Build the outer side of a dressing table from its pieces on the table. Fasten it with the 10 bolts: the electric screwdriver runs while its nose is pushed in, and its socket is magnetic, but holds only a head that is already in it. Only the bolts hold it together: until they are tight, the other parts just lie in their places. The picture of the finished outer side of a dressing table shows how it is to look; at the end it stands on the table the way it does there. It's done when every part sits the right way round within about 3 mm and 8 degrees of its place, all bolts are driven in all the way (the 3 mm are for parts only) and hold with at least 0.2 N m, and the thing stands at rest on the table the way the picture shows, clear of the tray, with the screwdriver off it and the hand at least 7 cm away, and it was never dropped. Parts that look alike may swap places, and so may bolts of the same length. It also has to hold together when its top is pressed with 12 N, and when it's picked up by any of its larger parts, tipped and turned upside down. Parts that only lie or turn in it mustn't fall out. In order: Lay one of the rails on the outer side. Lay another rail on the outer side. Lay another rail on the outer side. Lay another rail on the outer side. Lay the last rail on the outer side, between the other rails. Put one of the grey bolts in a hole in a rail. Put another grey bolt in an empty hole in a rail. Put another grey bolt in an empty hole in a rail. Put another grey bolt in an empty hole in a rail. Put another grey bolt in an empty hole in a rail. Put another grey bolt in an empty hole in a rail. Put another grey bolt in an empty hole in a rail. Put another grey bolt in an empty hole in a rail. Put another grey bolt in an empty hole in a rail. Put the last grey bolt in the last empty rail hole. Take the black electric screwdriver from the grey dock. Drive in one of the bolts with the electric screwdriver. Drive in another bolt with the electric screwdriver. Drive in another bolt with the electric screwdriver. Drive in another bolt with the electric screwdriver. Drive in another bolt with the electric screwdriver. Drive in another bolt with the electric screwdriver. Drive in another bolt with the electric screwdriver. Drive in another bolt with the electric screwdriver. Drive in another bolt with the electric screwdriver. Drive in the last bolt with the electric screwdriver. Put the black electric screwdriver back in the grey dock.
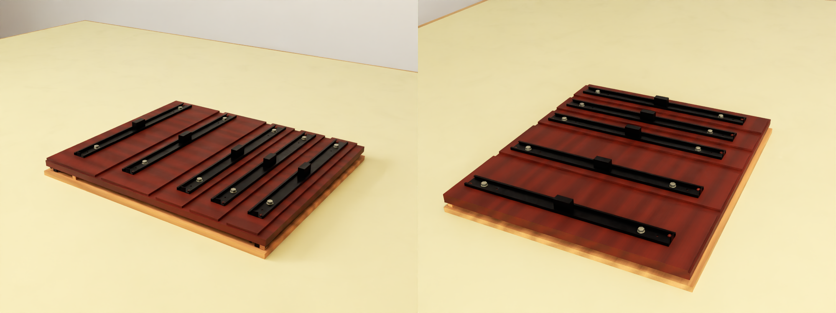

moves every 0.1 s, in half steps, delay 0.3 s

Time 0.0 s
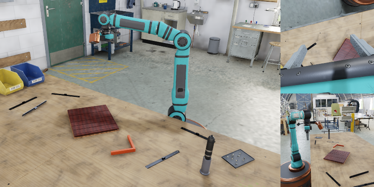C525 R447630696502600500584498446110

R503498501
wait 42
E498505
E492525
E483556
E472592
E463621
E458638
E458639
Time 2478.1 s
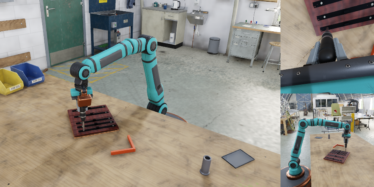C525 R429676560500600500593500537032

hold
hold
hold
hold
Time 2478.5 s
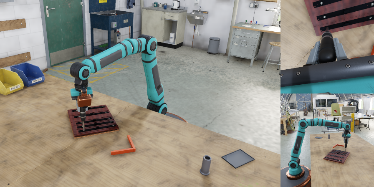C525 R429676560500600500593500537032

hold
hold
hold
hold
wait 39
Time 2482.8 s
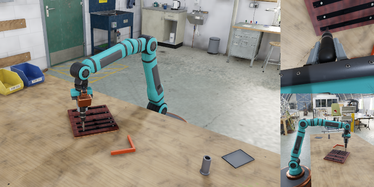C525 R429676560500600500593500537032

hold
hold
hold
hold
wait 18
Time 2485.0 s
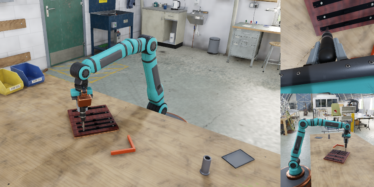C525 R429676560500600500593500537032

hold
hold
hold
hold
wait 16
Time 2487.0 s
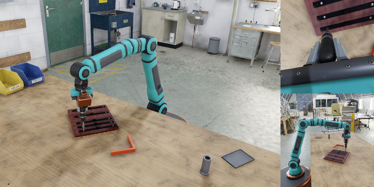C525 R429676560500600500593500537032

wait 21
R501494503
R501470503
R499456519
R496454548
R495464567
R496486565
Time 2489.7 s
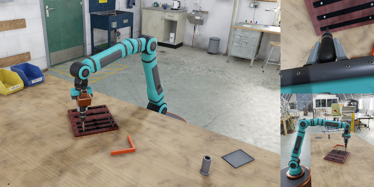C525 R429675560500600500593500537032

R496502543
R498512521
R499510508
R500506504
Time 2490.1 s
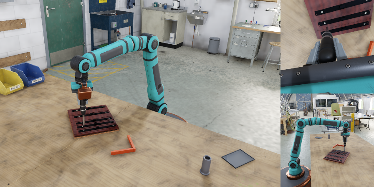C525 R428669568500600499593500537032

R503502503
hold
hold
R502496501
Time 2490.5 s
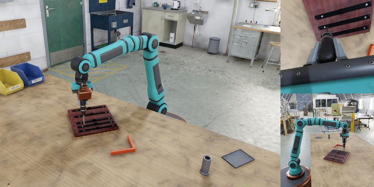C525 R428672571500600499593500537032

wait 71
R500496500
R494496500
R486498497
R486500497
R489502496
